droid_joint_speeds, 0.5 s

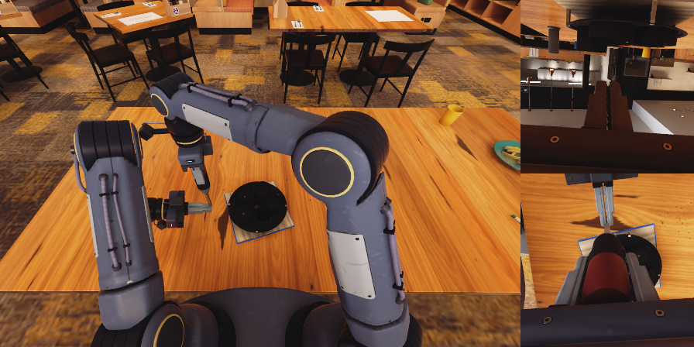R joints -49 50 2 62 -14 84 -46, 413 161 291, 0 1 -100, 99 17 0, 37. L joints 0 53 -44 110 75 95 10, 410 174 114, 18 -95 -25, 98 18 0, 2. Torso joints 480. Base. Head 0 50. Camera 50 2 729, 64 0 -77, 0 -100 0

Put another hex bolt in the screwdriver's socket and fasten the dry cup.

[0.00, 0.00, 0.00, 0.00, 0.00, -0.01, 0.00, 0.99, 0.00, 0.00, 0.00, 0.00, 0.00, 0.00, 0.00, 1.00, 0.000, 0.000, 0.000, 0.000, 0.00, 0.00]
